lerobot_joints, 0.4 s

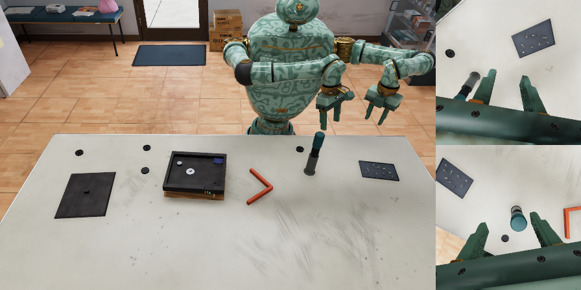R joints 112 0 -81 81 123 -108 77, 505 100 273, 20 16 -97, 64 -76 0, 70. L joints 113 58 -83 111 -125 128 143, 468 280 262, 1 -1 -100, 70 71 0, 40. Torso joints 242. Base. Camera 1410 -311 991, -74 0 -68, 0 100 0
{"right_j1.pos": 112.3, "right_j2.pos": -0.3, "right_j3.pos": -81.2, "right_j4.pos": 81.3, "right_j5.pos": 123.4, "right_j6.pos": -108.2, "right_j7.pos": 76.8, "right_grip.pos": 63, "left_j1.pos": 113.3, "left_j2.pos": 58.1, "left_j3.pos": -83.2, "left_j4.pos": 110.9, "left_j5.pos": -124.6, "left_j6.pos": 128.5, "left_j7.pos": 143.5, "left_grip.pos": 37, "t1.pos": 242.5, "forward.pos": 0.0, "left.pos": 0.0, "turn_left.pos": 0.0}

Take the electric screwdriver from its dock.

{"right_j1.pos": 110.2, "right_j2.pos": 1.6, "right_j3.pos": -82.4, "right_j4.pos": 84.8, "right_j5.pos": 120.7, "right_j6.pos": -106.4, "right_j7.pos": 77.8, "right_grip.pos": 63, "left_j1.pos": 113.3, "left_j2.pos": 58.1, "left_j3.pos": -83.2, "left_j4.pos": 110.9, "left_j5.pos": -124.6, "left_j6.pos": 128.5, "left_j7.pos": 143.5, "left_grip.pos": 37, "t1.pos": 242.5, "forward.pos": 0.0, "left.pos": 0.1, "turn_left.pos": 0.0}
